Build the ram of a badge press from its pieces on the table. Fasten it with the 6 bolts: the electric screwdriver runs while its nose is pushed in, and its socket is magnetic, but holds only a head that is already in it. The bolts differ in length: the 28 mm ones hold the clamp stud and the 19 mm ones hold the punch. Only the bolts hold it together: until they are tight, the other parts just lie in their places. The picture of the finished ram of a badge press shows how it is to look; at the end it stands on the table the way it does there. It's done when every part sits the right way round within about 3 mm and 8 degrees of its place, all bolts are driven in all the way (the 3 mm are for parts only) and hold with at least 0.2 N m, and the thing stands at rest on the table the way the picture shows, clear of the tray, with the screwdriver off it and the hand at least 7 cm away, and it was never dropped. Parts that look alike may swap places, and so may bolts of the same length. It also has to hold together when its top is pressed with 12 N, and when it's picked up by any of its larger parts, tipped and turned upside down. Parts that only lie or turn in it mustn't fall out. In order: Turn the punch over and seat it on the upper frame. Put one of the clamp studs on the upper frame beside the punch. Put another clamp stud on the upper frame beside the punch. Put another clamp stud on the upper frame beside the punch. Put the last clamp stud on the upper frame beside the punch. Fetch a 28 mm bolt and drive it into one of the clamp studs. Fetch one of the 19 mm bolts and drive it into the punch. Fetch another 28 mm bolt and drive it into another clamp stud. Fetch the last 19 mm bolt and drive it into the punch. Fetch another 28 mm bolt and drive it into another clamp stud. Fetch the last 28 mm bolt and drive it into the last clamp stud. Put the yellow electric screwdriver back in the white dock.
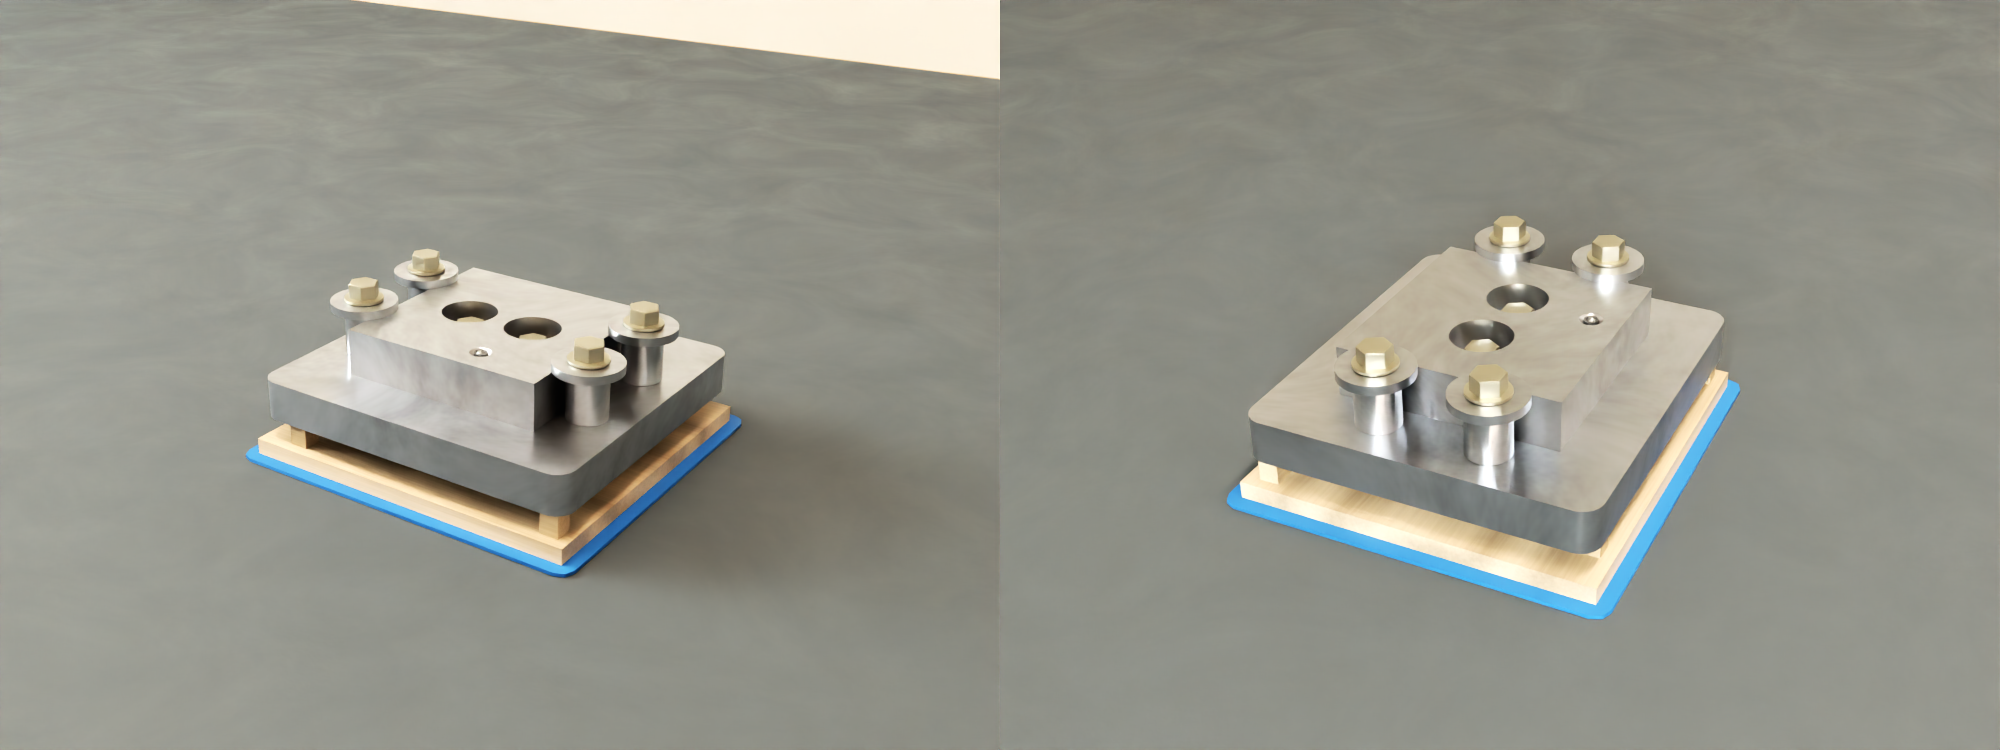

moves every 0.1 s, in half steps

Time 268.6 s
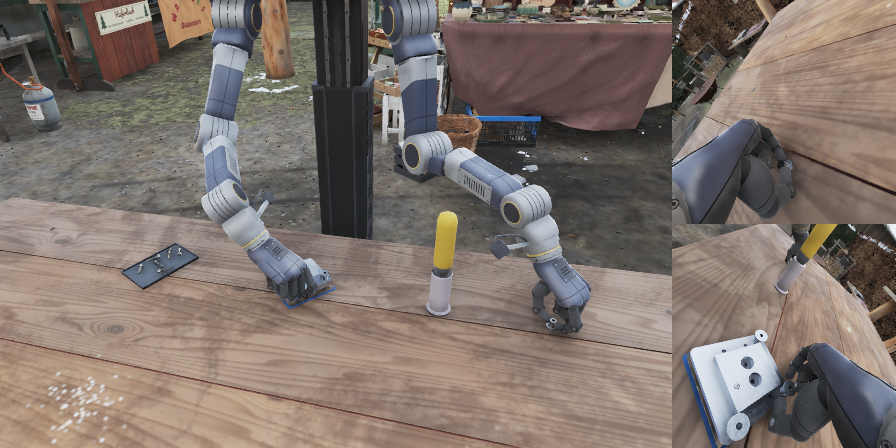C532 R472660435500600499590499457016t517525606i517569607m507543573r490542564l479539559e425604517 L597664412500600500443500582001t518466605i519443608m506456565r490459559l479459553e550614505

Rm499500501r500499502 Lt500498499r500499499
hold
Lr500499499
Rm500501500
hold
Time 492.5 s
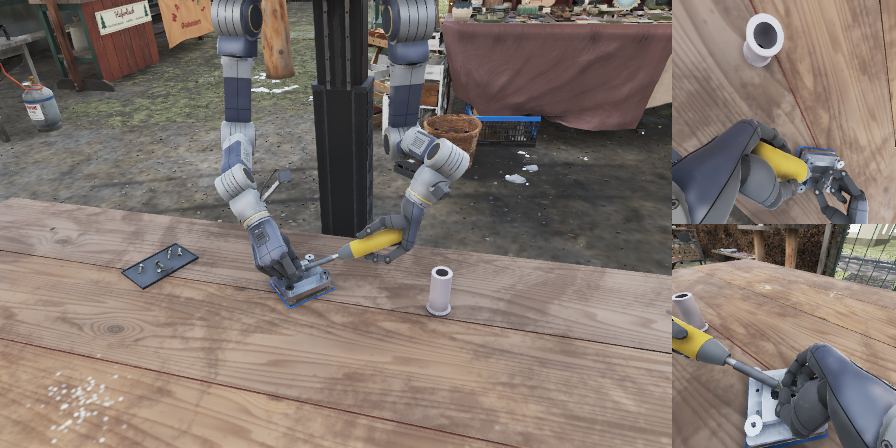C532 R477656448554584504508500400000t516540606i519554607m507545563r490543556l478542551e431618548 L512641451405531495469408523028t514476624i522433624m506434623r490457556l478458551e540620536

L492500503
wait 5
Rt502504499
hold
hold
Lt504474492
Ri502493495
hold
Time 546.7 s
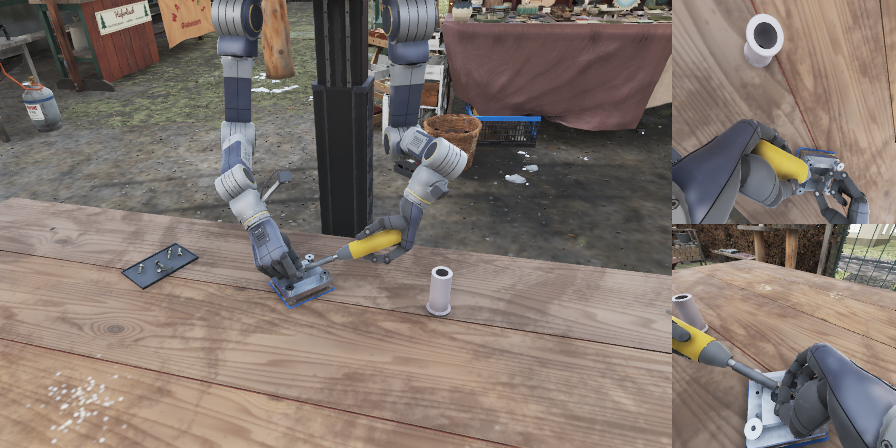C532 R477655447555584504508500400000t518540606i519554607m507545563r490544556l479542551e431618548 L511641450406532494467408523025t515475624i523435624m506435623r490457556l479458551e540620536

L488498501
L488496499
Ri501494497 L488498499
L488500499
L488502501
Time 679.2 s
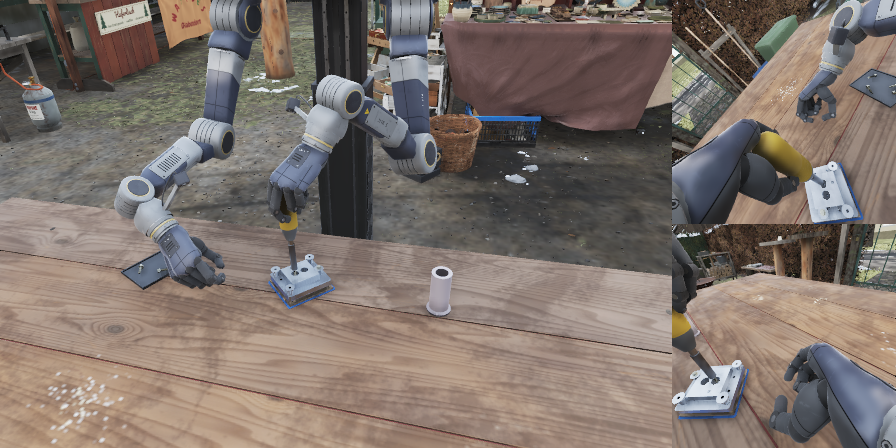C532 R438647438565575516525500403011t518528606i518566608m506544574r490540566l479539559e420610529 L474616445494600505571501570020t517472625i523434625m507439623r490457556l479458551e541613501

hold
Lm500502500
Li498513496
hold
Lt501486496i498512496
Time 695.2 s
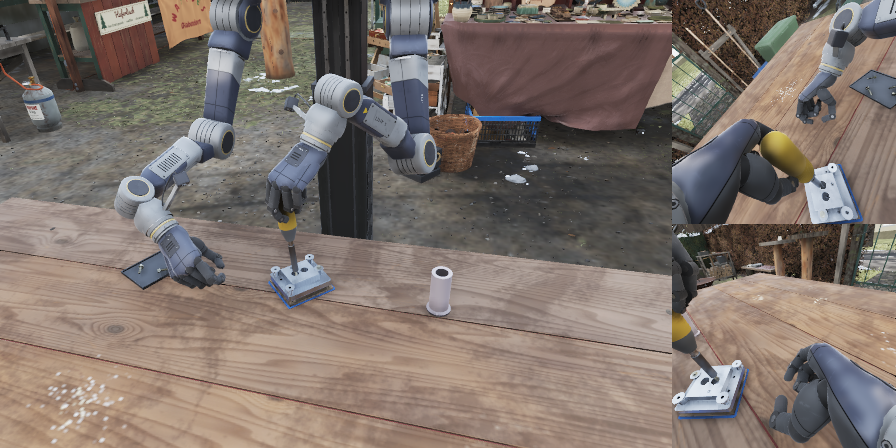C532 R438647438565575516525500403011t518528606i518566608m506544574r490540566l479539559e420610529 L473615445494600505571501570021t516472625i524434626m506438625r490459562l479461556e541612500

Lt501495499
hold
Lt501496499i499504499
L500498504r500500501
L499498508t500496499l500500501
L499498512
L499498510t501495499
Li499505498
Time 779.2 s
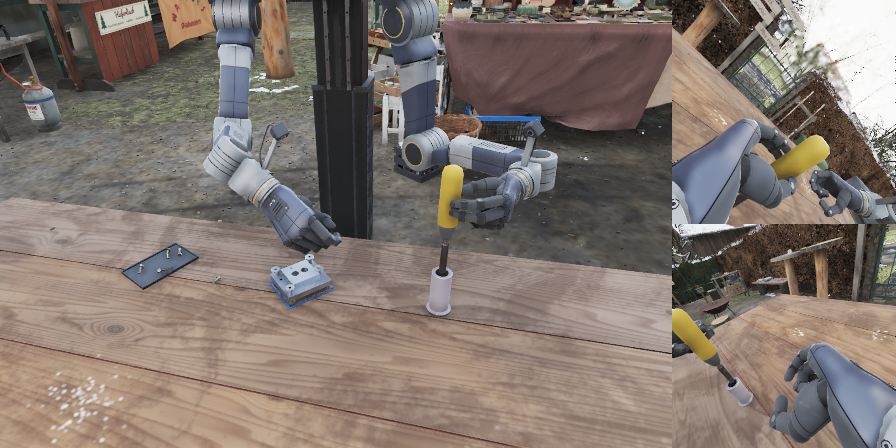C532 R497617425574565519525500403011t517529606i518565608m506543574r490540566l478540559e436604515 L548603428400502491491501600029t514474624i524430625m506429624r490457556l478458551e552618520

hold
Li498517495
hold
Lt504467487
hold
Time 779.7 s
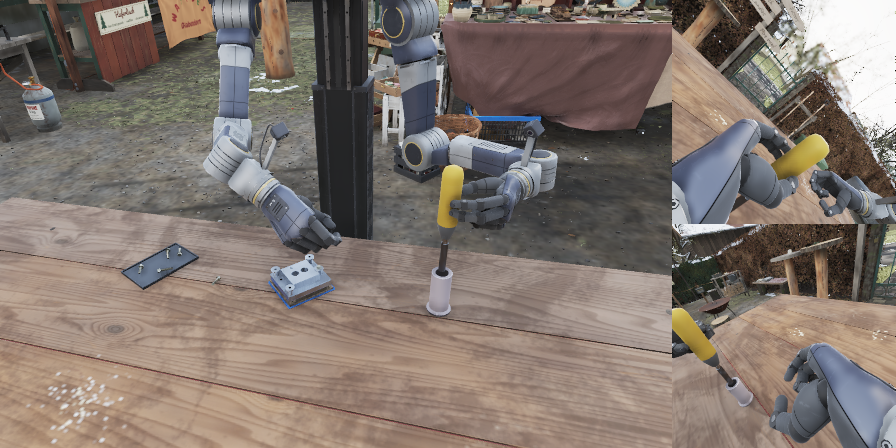C532 R497617425574565519525500403011t517529606i518565608m506543574r490540566l478540559e436604515 L548603428400502491491501600029t516473624i523429625m506430624r490457556l478458551e552618520

hold
hold
hold
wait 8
L498496504502500498500
L496496502
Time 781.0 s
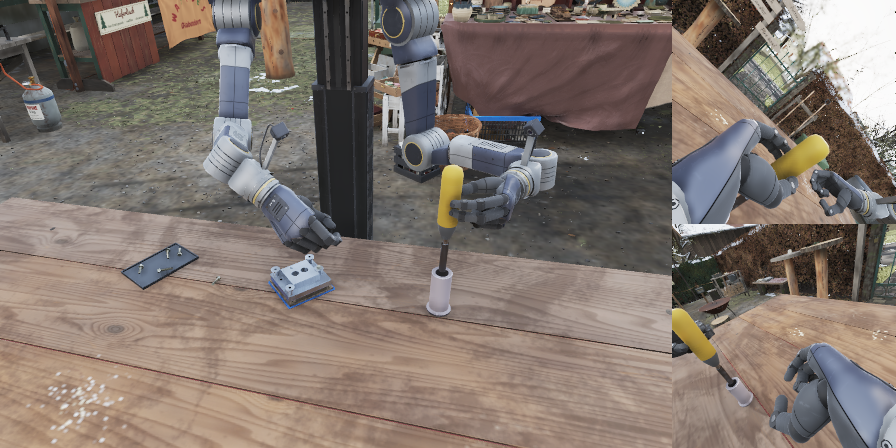C532 R497617425574565519525500403011t517529606i518565608m506543574r490540566l478540559e436604515 L548603428400503491491501600029t515474624i523429625m506430624r490457556l478458551e552618520

hold
L496498502502500498500
hold
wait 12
Lm500516494
hold
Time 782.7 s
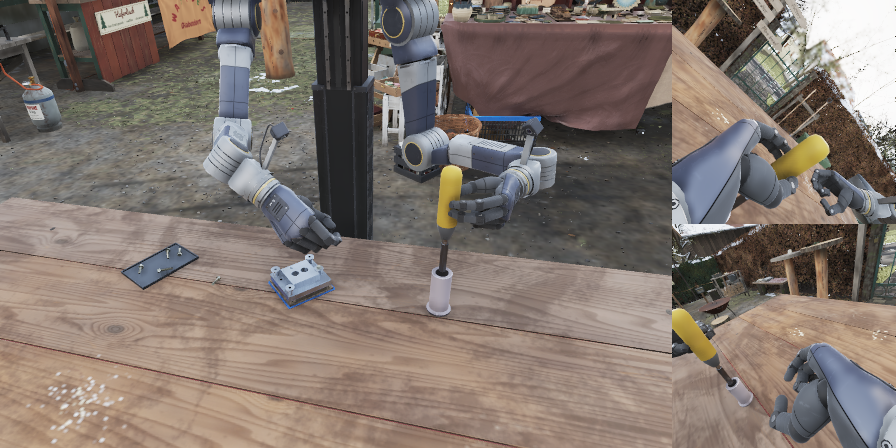C532 R497617425574565519525500403011t517529606i518565608m506543574r490540566l479540559e436604515 L548603428400504491491500600029t515474624i523429625m506430624r490457556l478458551e552618520

hold
hold
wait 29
L498502504
L498506504
L498508504
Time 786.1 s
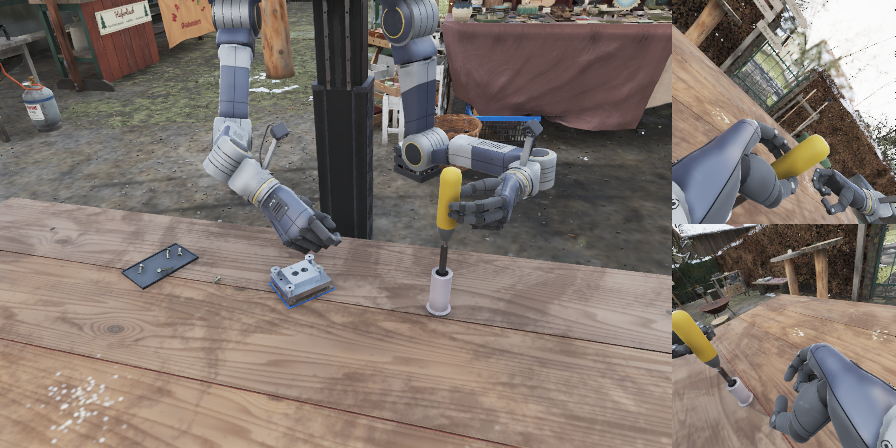C532 R497617425574565519525500403011t517529606i518565608m506543574r490540566l478540559e436604515 L548604428400504491491500600029t515474624i523429625m506430624r490457556l478458551e552618520

L500508502
L500508502
L498506502
L498506502
L498508502
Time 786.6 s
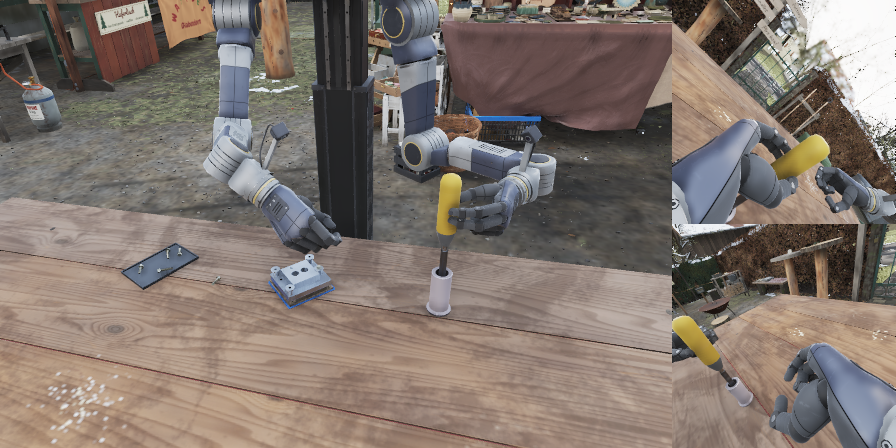C532 R497617425574565519525500403011t517529606i518565608m506543574r490540566l479540559e436604515 L548607428400504491491500600029t515474624i523429625m506430624r490457556l478458551e552618520

L498508504
L496508504
L498508502
L498510502
L500508502
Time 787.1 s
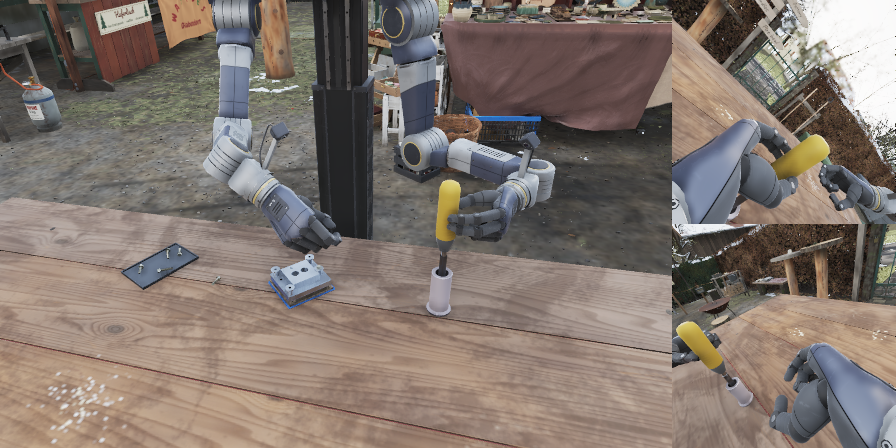C532 R497617425574565519525500403011t517529606i518565608m506543574r490540566l478540559e436604515 L548610428400504491491500600029t515474624i523429625m506429624r490457556l478458551e551618521

L500508504t505467486
L498506502
L498506502
L498502502
hold
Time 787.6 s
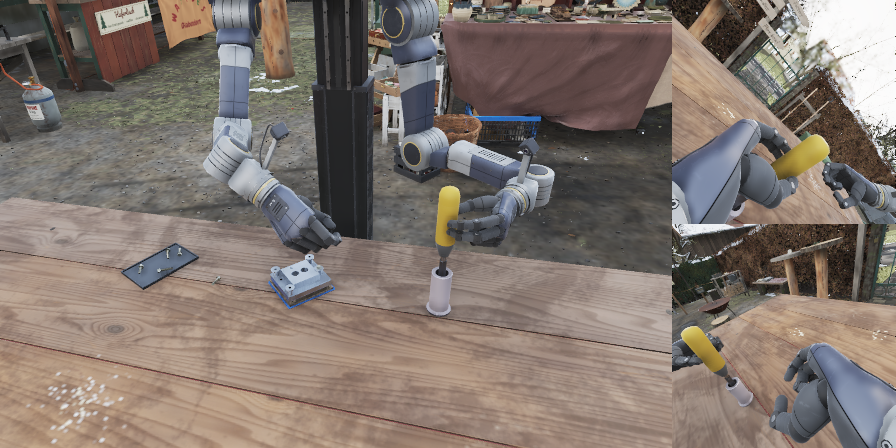C532 R497617425574565519525500403011t517529606i518565608m506543574r490540566l478540559e436604515 L548613427400504491491500600029t515474624i523429625m506430624r490457556l478458551e551618521

hold
hold
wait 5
L498500502i498517495
L498504502
L498506502
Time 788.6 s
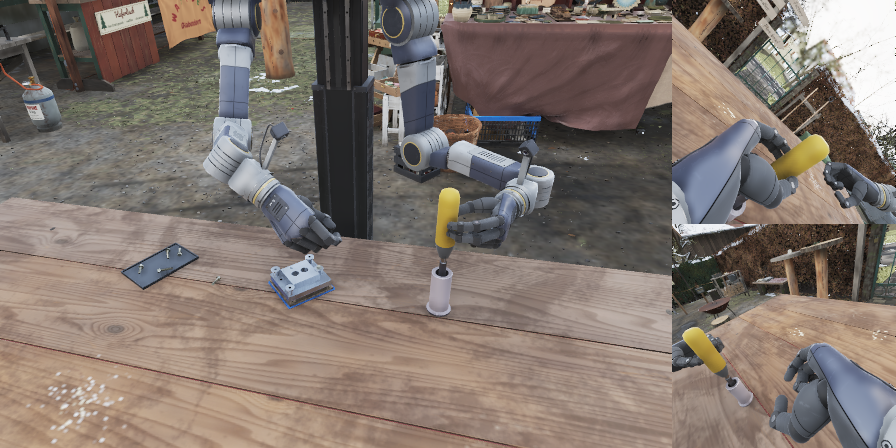C532 R497617425574565519525500403011t517529606i518565608m506543574r490540566l479540559e436604515 L548614427400504491491500600029t515474624i523429625m506430624r490457556l478458551e551618521

L498506504
L498506504
L498508504
L498508502
L498506502
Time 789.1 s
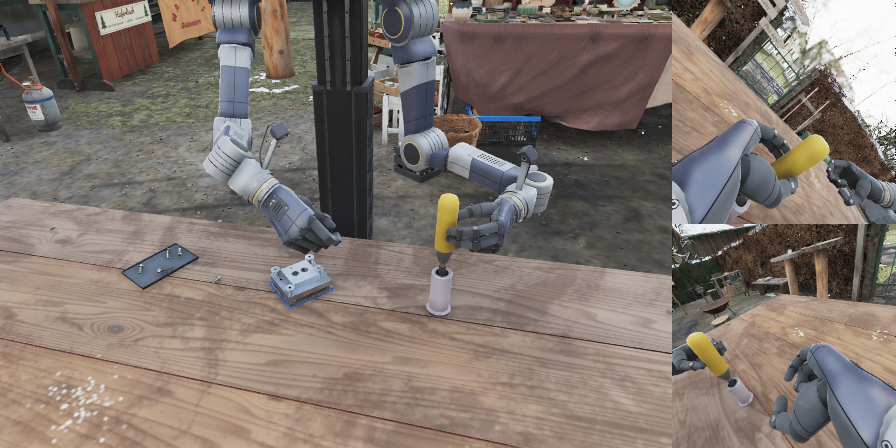C532 R497617425574565519525500403011t517529606i518565608m506543574r490540566l478540559e436604515 L548616428400504491491500600029t515474624i523429625m506430624r490457556l478458551e551618521

L498506502
L500508502
L500508502
L498508502
L496508502
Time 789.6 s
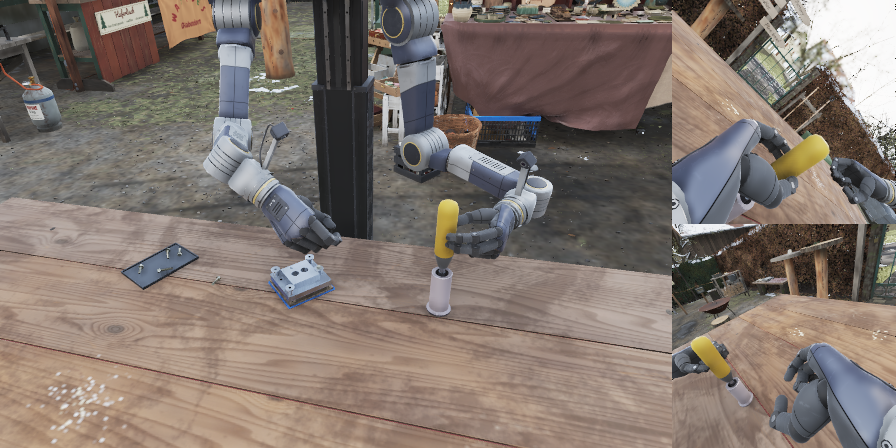C532 R497617425574565519525500403011t517529606i518565608m506543574r490540566l479540559e436604515 L548620427400504491491500600029t515474624i523429625m506430624r490457556l478458551e551618520

L498508504
L498506504
L498506502
L498506502
L500506502
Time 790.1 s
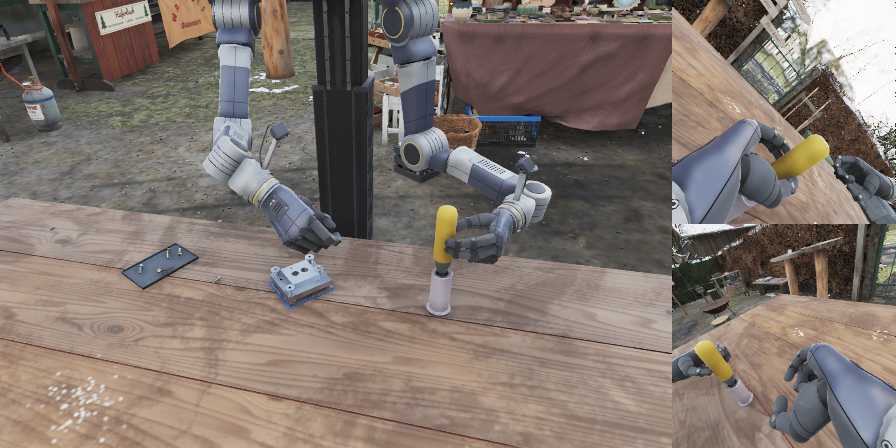C532 R497617425574565519525500403011t517529606i518565608m506543574r490540566l478540559e436604515 L547622427400504491491500600029t515474624i523429625m506430624r490457556l478458551e551618520

L500506502
L498506502
L496506502
L496506502
L498504502
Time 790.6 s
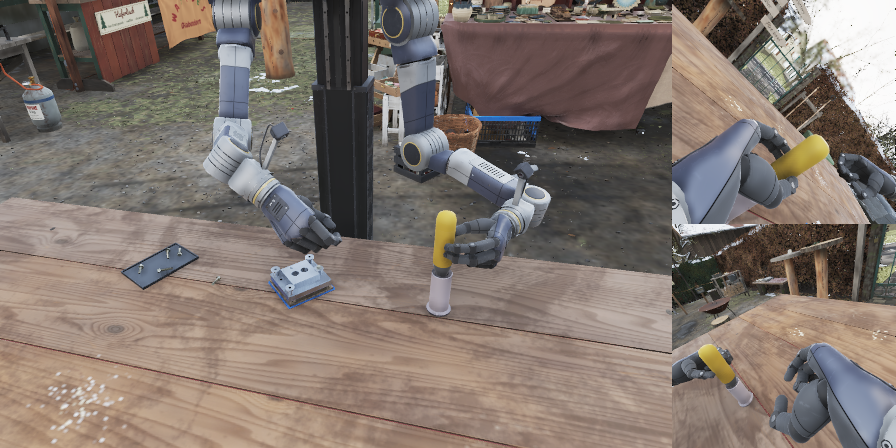C532 R497617425574565519525500403011t517529606i518565608m506543574r490540566l478540559e436604515 L547625427400504491491500600029t515474624i523429625m506430624r490457556l478458551e551618520

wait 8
Lt505468487i499516495
Lt504470489i499516496m499515495
Lt504475492i499513497m500512496
Lt501489497i499505499m500505498
Lt500501500i499500500m501500500
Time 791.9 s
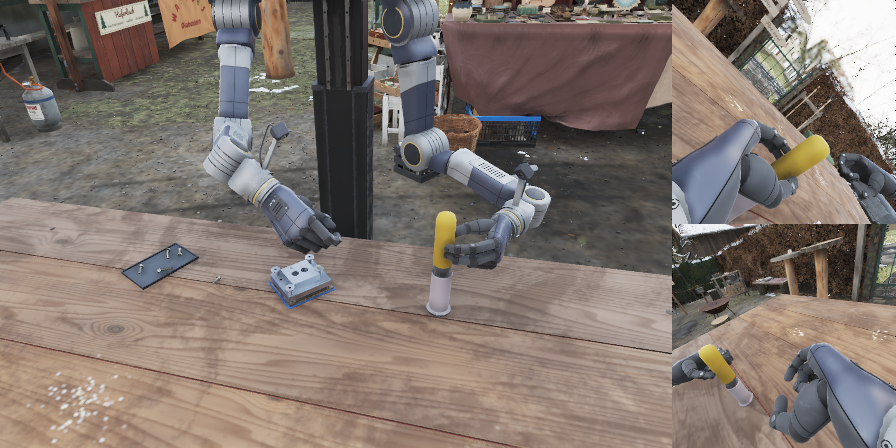C532 R497617425574565519525500403011t517529606i518565608m506543574r490540566l479540559e436604515 L547625427400504491491500600030t515475624i523429625m506429625r490457556l478458551e551618520

Lt500501500i500498500m500498500
Lm500499500
Lt501501500i500498500m500498500
Lt501506500i500495500m500494500r500500501l500500501
Lt501511500i500492500m500491500r500501504l501502503
Lt500509500i501495500m500494500r500503505l501503504
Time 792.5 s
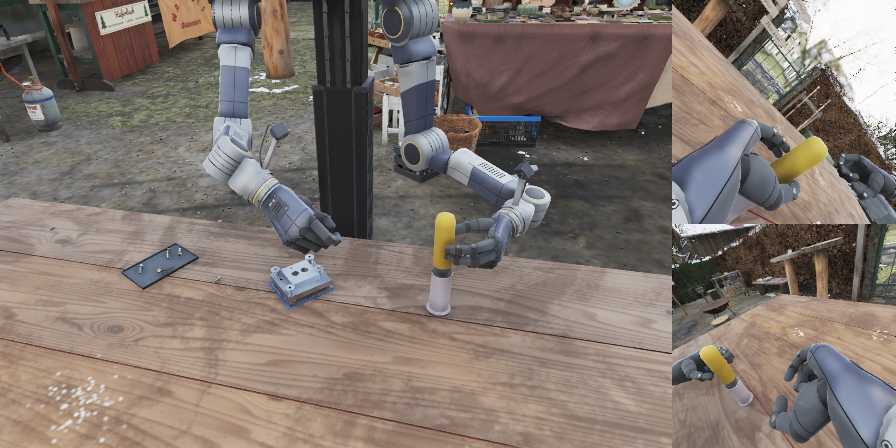C532 R497617426574564519525500403011t517529606i518565608m506543574r490540566l479540559e436604515 L547625427400504491491500600044t515482624i523423625m507422625r490458557l478458552e551618520

Lt500504500m500499500r500502506l500501503
L500500502t500502500i501499500m500499500r500500504l500501502
L506500503t500504500i500495500m500496500r500500504l500500502
L515498506t500502500i500498500m500498500r500500502
L523498505t500505500i500496500m500496500r500500502l500500502
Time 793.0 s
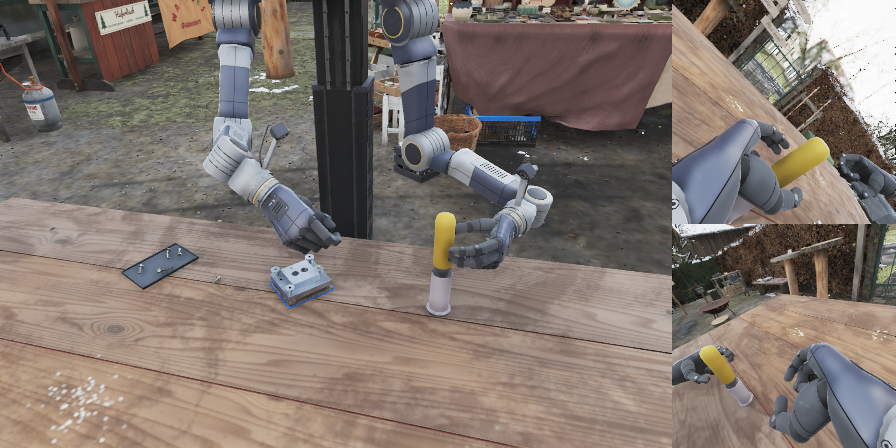C532 R497617426574564519525500403011t517529606i518565608m506543574r490540566l478540559e436604515 L549625428400504491491500600056t515489624i524417625m507417625r490460564l478460556e552618520

L531498504r500500502
L535498504l500500502e527492489
L539498504
L537498506i500499500l501500502
L531496506
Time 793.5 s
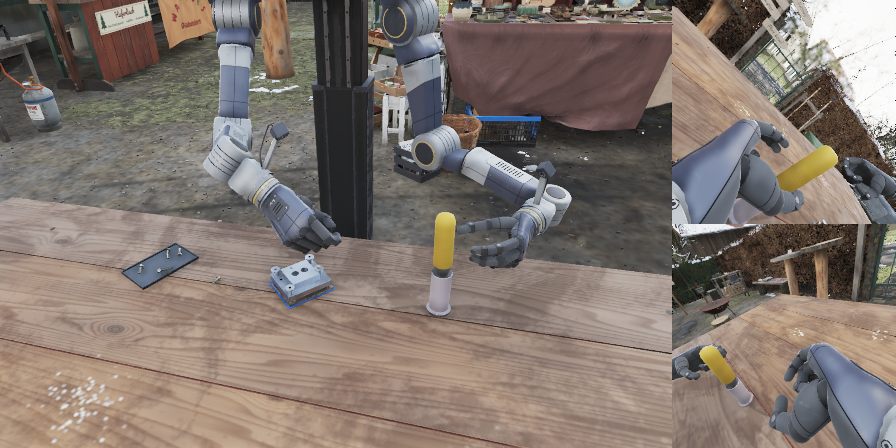C532 R497617426574565519525500403011t517529606i518565608m506543574r490540566l479540559e436604515 L558625428400504491491500600062t515492624i524415625m507415625r490460566l478460559e558616517

L523496505
L515496504
hold
hold
hold
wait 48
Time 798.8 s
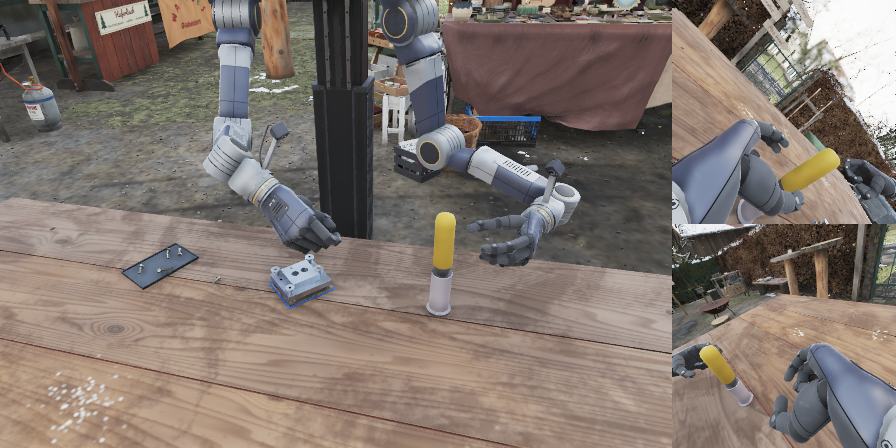C532 R497617426574565519525500403011t517529606i518565608m506543574r490540566l478540559e436604515 L563625429400504491491500600062t515492624i524415625m507415625r490460566l479461560e560615515

R496498504i500499500 L498496504500500498500
R487500506498498502500 L498488502499500494500
R473504509496494504500t500501500 L494478503500500486500t500499501i500501500
R455508515493488509500t500503499i500498499m500500499 L490464501501502476500
R440512523491484513500t501506498i501495498m500500497r500500497l500500497 L486454500500502468500t500499500m500501500
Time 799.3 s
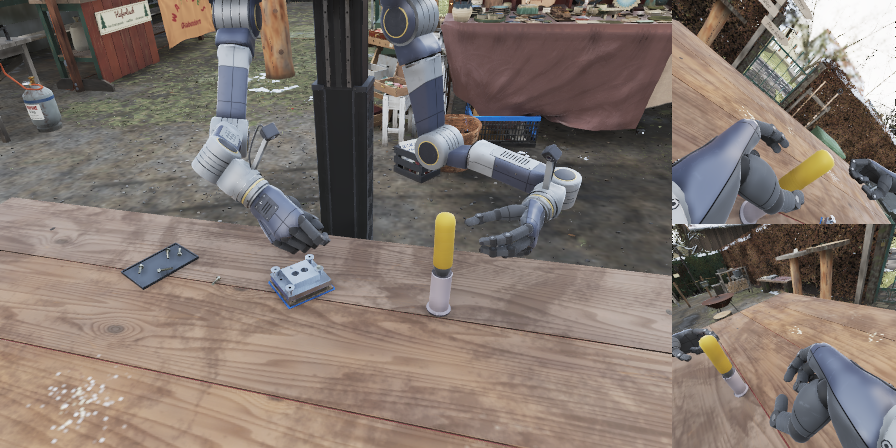C532 R490618428569569521531498405008t517530606i518564607m506543574r490540566l478540559e433604516 L562620428402518492492500600061t515491625i524415625m507415625r490460566l479461560e559616516

R427518527490480515500t501508497i501493497l501500497 L482444500501502460500
R419524530488476518500t501507498i501493498m500500497r500500497 L478442501501502456500
R417530532488476518500t500505499m500500497r500500497l501501498 L480446498501502454500
R420534536490478517500t500504499i501496499m500500497r500500497l500500498 L480454498501504454500
R421534533490478515500t499495503i499504503m500500499r500500499l500500499 L478458499502504451500
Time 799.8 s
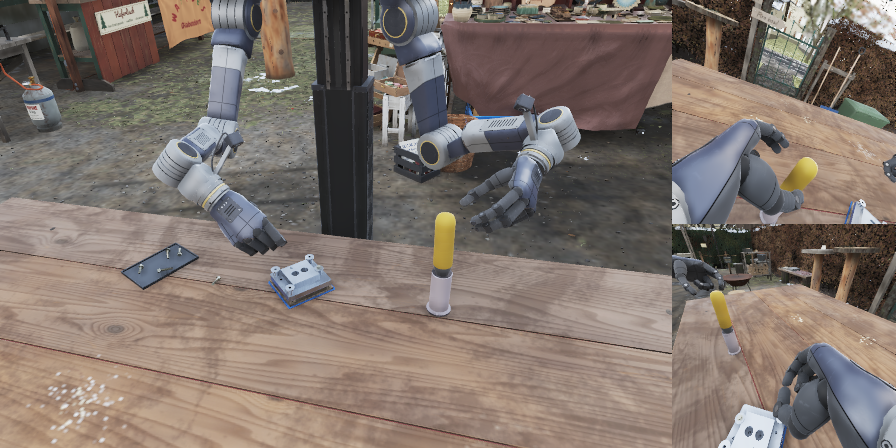C532 R470626435554580525549495413000t518539603i519556605m506543569r490540561l479540555e426605519 L557608428415553494494502600060t515491624i524416625m507416625r490460566l479461560e561615515

R423534529490478515500m500499504r500501504l500498503 L476460501502502451500
R427536529490478517500l500499503 L476466501501502454500
R429538528490480517500 L476472499501502454500
R425542527490480515500m500501502r500500502l500500502 L476476499501502454500
R422544525490478515500 L476478499501504454500
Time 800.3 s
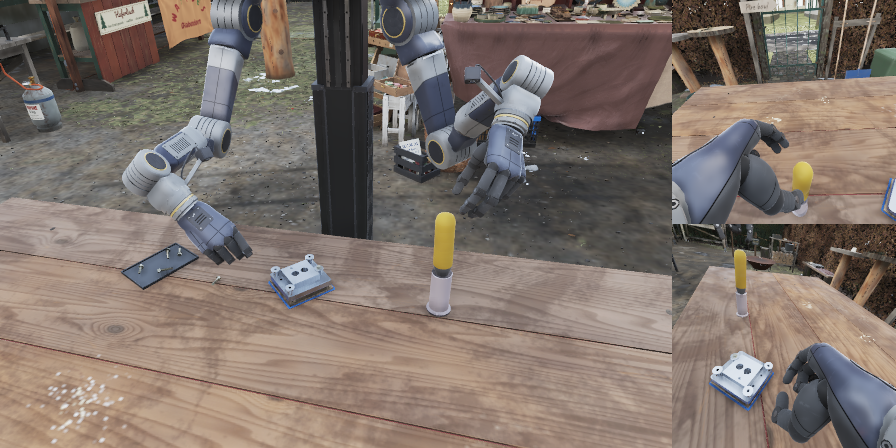C532 R447638443535590526567495426004t517533606i518561608m506543573r490541565l479539559e420606522 L552601427451587497497502600060t515491624i524416625m507416625r490460566l479461560e565612509

R425548527490480515500 L476486499503504453500e521482471
R429552528490480515500m500501501 L476494499503502453500
R437556529490482515500e477500513 L478500501501502454500
R446552524491484513500 L478502501501502458500
R456546519493488511500 L482504500502502466500
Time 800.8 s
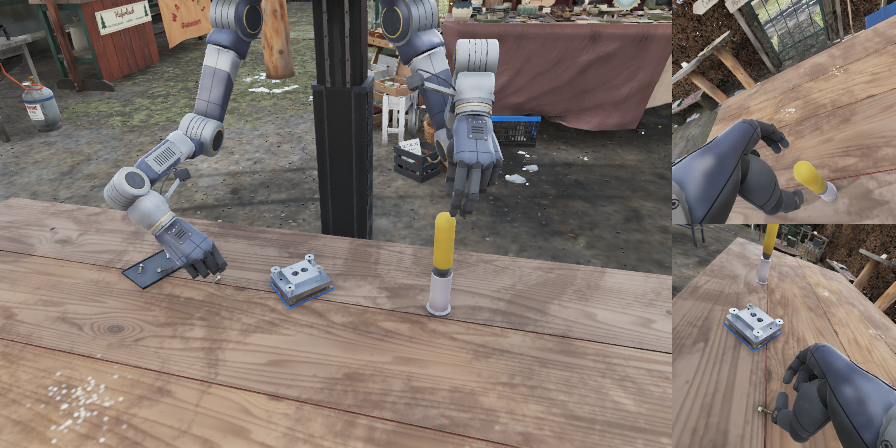C532 R429653449519596522579499439005t517533606i518561608m506544574r490541566l479538559e414606526 L547601426490600499500501600060t515491624i524416625m507416625r490460566l479461560e568608503

R467536514495490507500 L486504502501502476500
R483524508496494504500 L492504503500502486500
R494512503 L496502502499500492500
R500506502
hold
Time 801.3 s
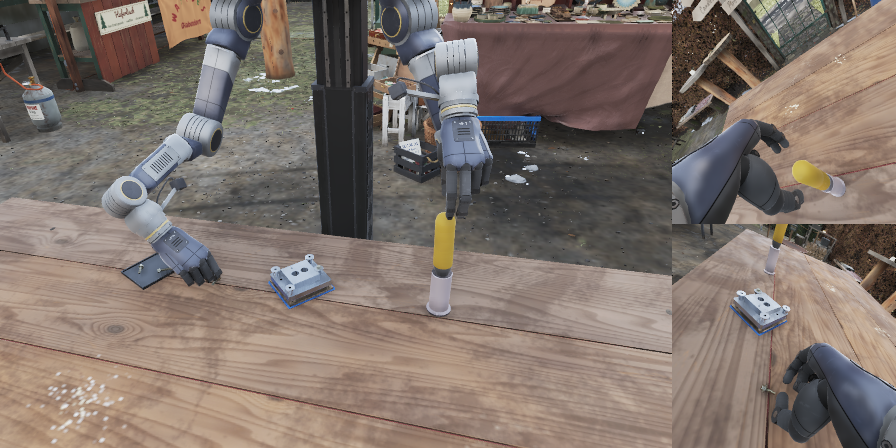C532 R425658450515597521581500442005t517533606i518561608m506544574r490541566l479538559e413606526 L546602426501600499500501600060t515491624i524416625m507416625r490460566l479461560e567607501

R500498502
hold
hold
hold
hold
L500498502
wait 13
L498502500502500498500
L496508500
L494520501502500496500
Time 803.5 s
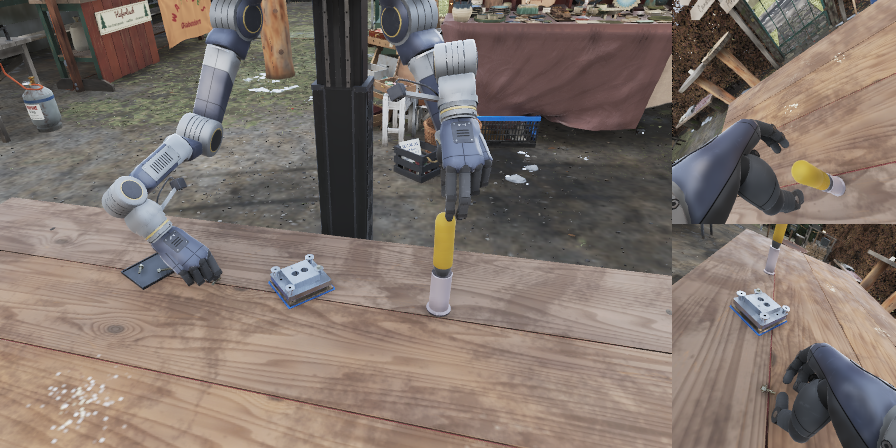C532 R425658451515597521581500442005t517533606i518561608m506544574r490541566l479538559e413606526 L546602426501600500500500600060t515491624i524416625m507416625r490460566l479461560e567607501

L492534501501500494500
L494552501501500494500
L496566500502500496500
L500570502
L500568502
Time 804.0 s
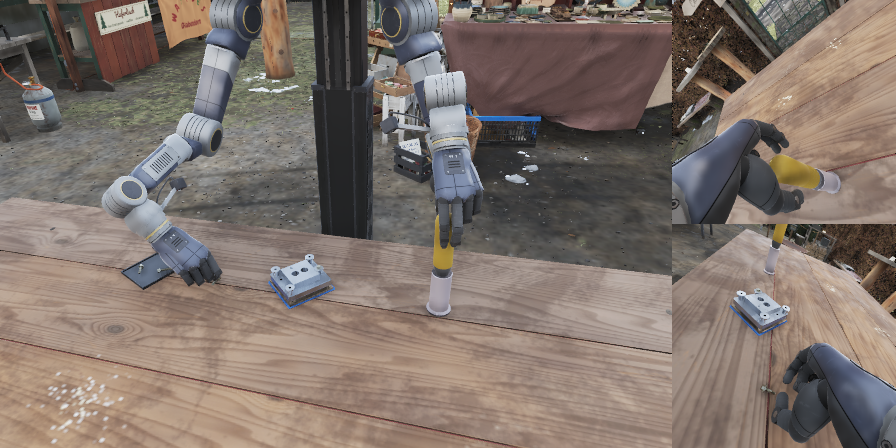C532 R425658450515597521581500442005t517533606i518561608m506544574r490541566l479538559e413606526 L545617426505600502500498600060t515491624i524416625m507416625r490460566l479461560e562613509

L500558502
L500546502e491510527
L502532502
L504520502
L502510502
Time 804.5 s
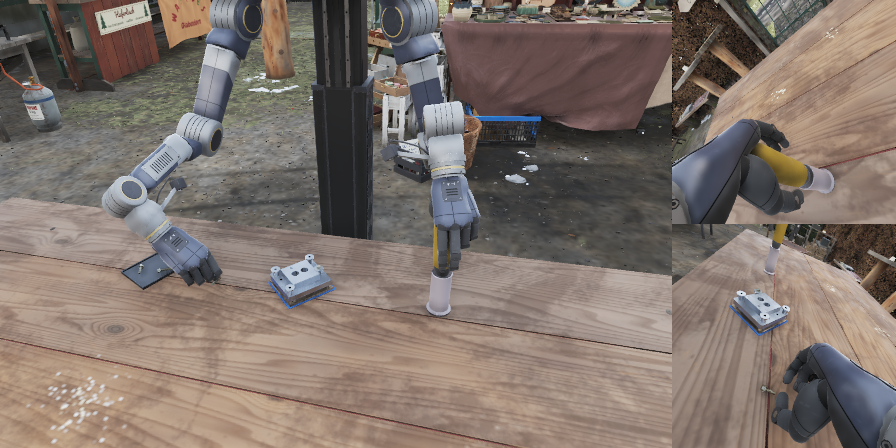C532 R425658451515597521581500442005t517533606i518561608m506544574r490541566l479538559e413606526 L545628426506600502500498600060t515491624i524416625m507416625r490460566l479461560e559615516

L502508502
hold
hold
Li500502500m500502500
Lt500494500
Lt501486499i499506499m500506499r500500497l500500498
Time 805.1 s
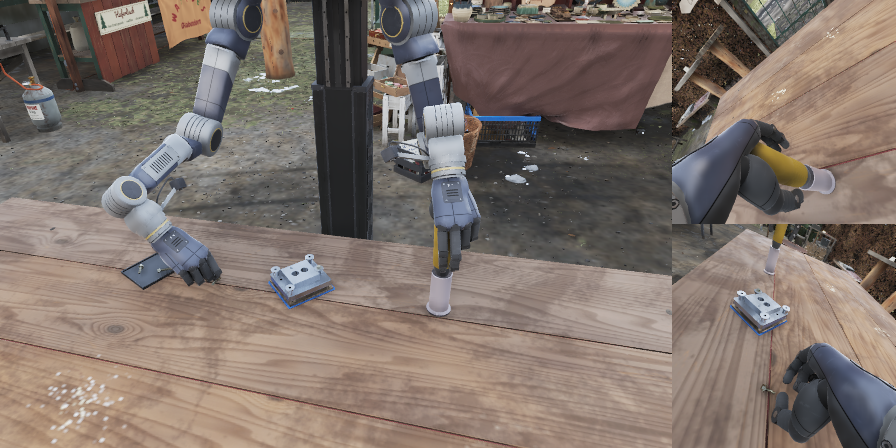C532 R425658451515597520581499442005t517533606i518561608m506544574r490541566l479538559e413606526 L546629425506600501500499600056t515488624i524417625m507418625r490460566l479461560e559616516

Lt501477497i499510499m500509498
L502506504502500500500t501483498i499508500m500507499r500500497l500500497
Lt501483497i500506500m499506499r500500497l500500497
Lt501478495i500506499m499506499r500500497
Lt501477494i500506499r500500497l501499498
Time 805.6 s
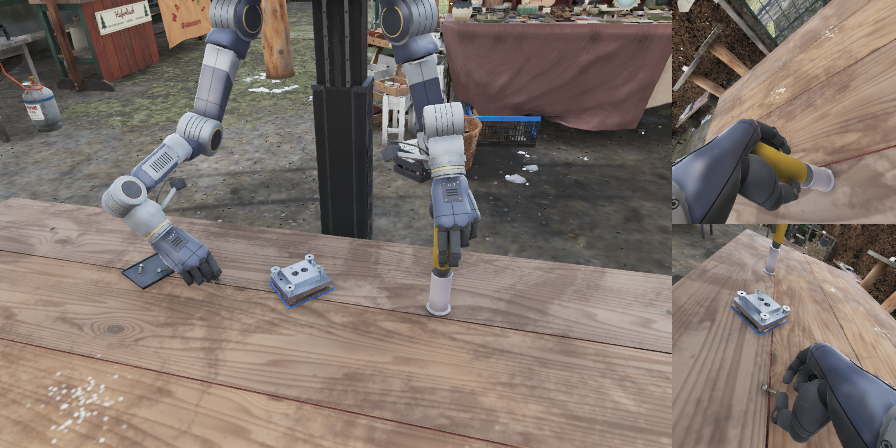C532 R425658451515597520581499442005t517533606i518561608m506544574r490541566l479538559e413606526 L546629426506600502500498600035t516479624i523429624m506429623r491460561l479460555e559616516

Lt502470491i499513497m500512498r500500497l501499498
Lt502469491m500511498l500499498
Li499509498r500499497l500500498
Lt502469490l500500498
Lr499499498l500499498
Li500507498r499499499
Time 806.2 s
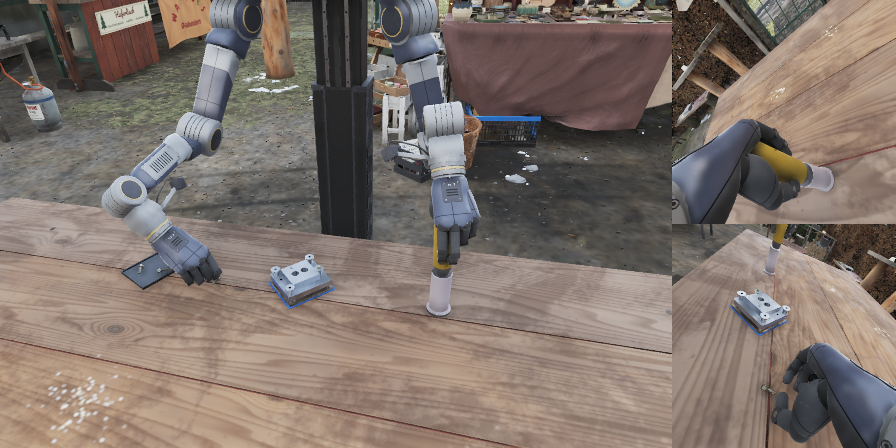C532 R425658451515597520581499442005t517533606i518561608m506544574r490541566l479538559e413606526 L546629426506600503500497600028t516478624i523435624m506435622r490459557l479459552e559615516

hold
Lr500498499
hold
hold
hold
hold
hold
hold
hold
hold
hold
hold
hold
Lt503469490
hold
hold
hold
hold
hold
hold
hold
hold
hold
hold
hold
hold
hold
hold
hold
hold
hold
hold
hold
hold
hold
hold
hold
hold
hold
hold
hold
hold
hold
hold
hold
hold
hold
hold
Li498507498
hold
Li499507498
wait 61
Li499506498
R502502502
R504504504500498500500
R507510507 Li499506499
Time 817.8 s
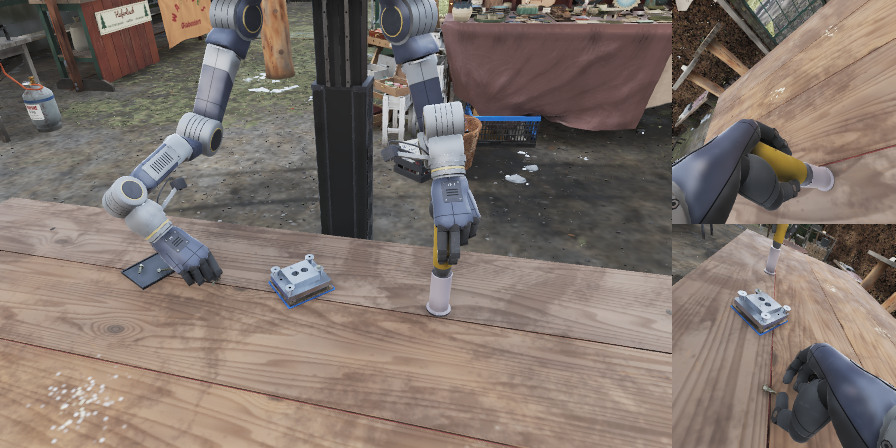C532 R425658451515597520581499442005t517533606i518561608m506544574r490541566l479538559e413606526 L546629426506600503500497600028t516478624i523434624m506435622r490457556l478458551e559615516

R509520511500496500500
R510526513500496500500
R509526511500496500500 Lt502468489
R507522507
R504516502
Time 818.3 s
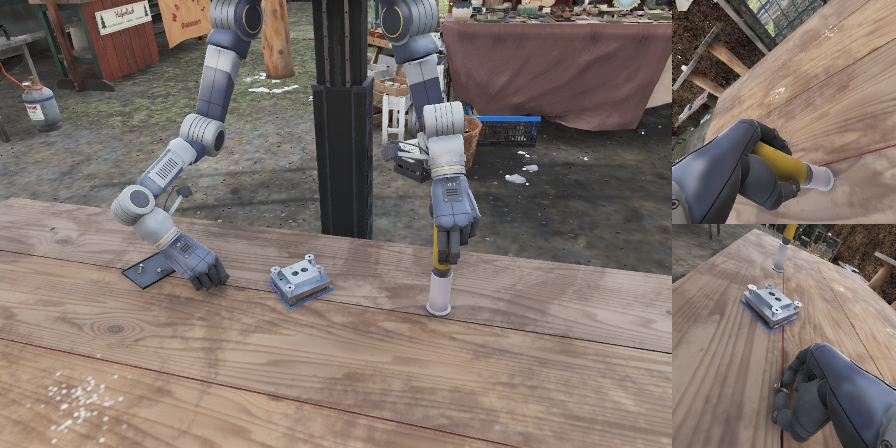C532 R427664454515597521583499445005t517533606i518561608m506544574r490541566l479538559e415607528 L546629426506600503500497600028t516478624i522434624m506435622r490457556l478458551e559615516

R502512500
R500508498
R500504500
R500504500
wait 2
Ri500499500
Rt500503499i501497499m500500499r500500499l500501499
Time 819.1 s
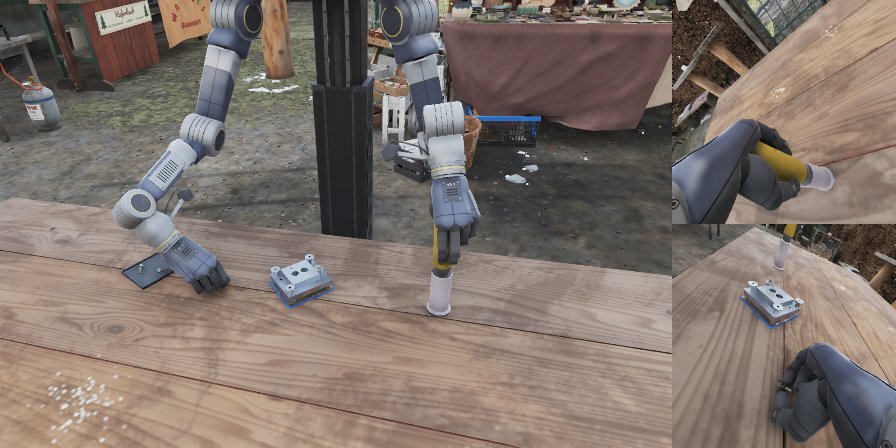C532 R427666454515597521583499445004t518533606i518561608m506544574r490541566l479539559e415607527 L546629426506600503500497600028t516478624i522434624m506435622r490457556l478458551e559615516

Rt500505498i501495498m500500497r500500497l501501498
Rt500507497i501494497l501501497
Rt500505498m500500497r500500497
Rt500503499i500497499m500500497r500500497l500500498
Rt500502500m500500497r500500497l500500498
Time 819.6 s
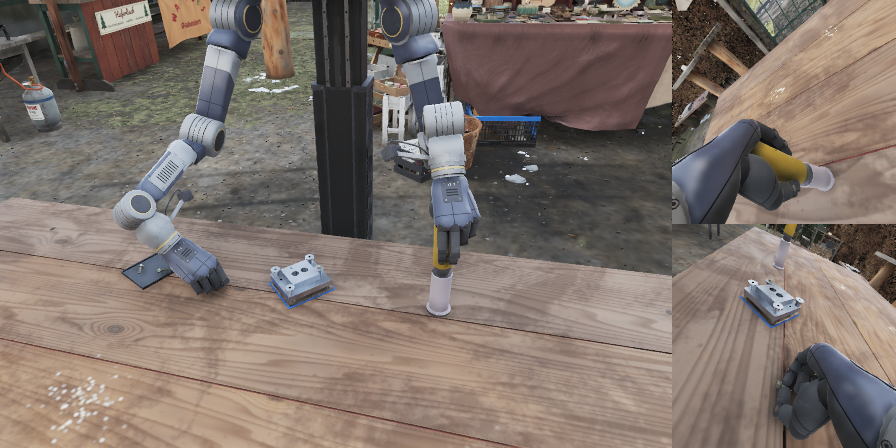C532 R427666454515597521583499445000t518539604i519555605m507544569r490541562l479540556e415607527 L546629426506600503500497600028t516478624i522434624m506435622r490457556l478458551e559615516

Rt500502500i500498500m500500497r500500497l500500498
Rt500503500i500497500m500500497r500500497l500501498
Rm500500497l500501498
Rt500504499i501496499m500500497r500501497l500501498
Rt500503500i501497499l500501498
